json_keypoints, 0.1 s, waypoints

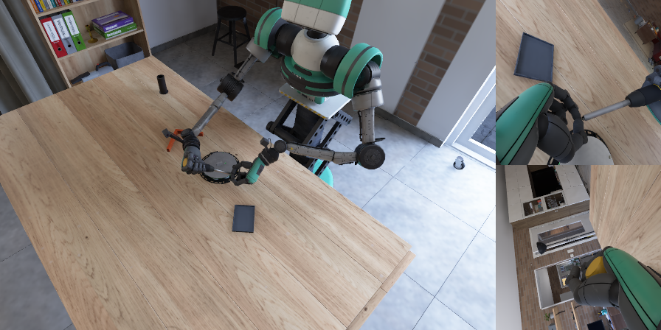R 666 25 986, 3 77 64, 76 40 -51, 0, tips 35 64 103, 20 38 68, 5 36 67, -9 32 62, -22 31 59. L 537 40 830, 52 -78 -34, -67 -62 41, 0, tips 19 -41 105, 20 -54 107, 7 -45 63, -10 -43 56, -22 -42 51. Base. Camera 1036 639 1774, -46 -47 -75, -72 69 1
{"right": {"points": [662.4, -67.4, 908.9, 658.1, 20.9, 990.7, 673.4, 28.9, 980.5], "thumb": [35.1, 63.7, 102.8], "index": [20.2, 37.6, 67.6], "middle": [5.5, 36.3, 67.2], "ring": [-9.4, 32.5, 62.5], "little": [-22.0, 31.5, 59.3]}, "left": {"points": [474.3, 134.3, 871.1, 530.0, 34.2, 833.9, 543.4, 46.7, 825.8], "thumb": [19.0, -41.3, 105.3], "index": [19.6, -54.0, 106.6], "middle": [6.5, -44.7, 62.8], "ring": [-9.9, -43.4, 55.7], "little": [-21.9, -42.1, 51.2]}, "base": [0.0, 0.0, 0.000]}

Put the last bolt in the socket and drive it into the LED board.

{"right": {"points": [662.7, -67.1, 909.0, 658.6, 21.3, 990.6, 673.8, 29.3, 980.3], "thumb": [34.4, 65.1, 102.0], "index": [20.2, 44.6, 56.6], "middle": [5.5, 44.4, 59.9], "ring": [-11.2, 42.6, 52.7], "little": [-20.1, 42.4, 49.1]}, "left": {"points": [473.9, 132.6, 870.9, 529.6, 32.5, 833.8, 543.0, 45.0, 825.7], "thumb": [20.3, -46.3, 102.3], "index": [20.1, -49.4, 104.0], "middle": [6.5, -44.6, 63.0], "ring": [-10.0, -43.7, 55.5], "little": [-21.1, -41.0, 52.3]}, "base": [0.0, 0.2, -0.001]}
